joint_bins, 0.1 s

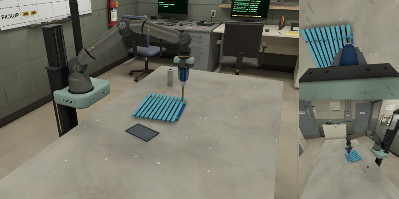R joints -30 48 -31 61 24 77 86, 671 170 179, 0 1 -100, 99 12 0, 33. Torso joints 432. Base. Camera 1155 -1228 725, -41 81 -42, 90 44 -2

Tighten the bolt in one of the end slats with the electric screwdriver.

128 128 128 128 128 128 128 52 128 128 128 128
